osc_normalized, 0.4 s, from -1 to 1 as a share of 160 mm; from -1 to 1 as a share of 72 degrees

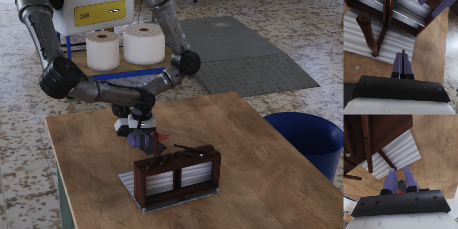R 372 -3 187, 1 1 -100, -51 -86 -1, 20. L 269 30 119, 82 -13 -55, -5 -99 16, 2. Base. Camera 1778 -906 1174, -71 52 -46, 58 81 2

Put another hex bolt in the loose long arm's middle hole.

[-0.059, -0.013, -0.019, -0.007, 0.003, 0.178, 0.57, 0.240, -0.114, 0.055, 0.100, -0.083, -0.133, 0.92, 0.000, 0.000, 0.000]
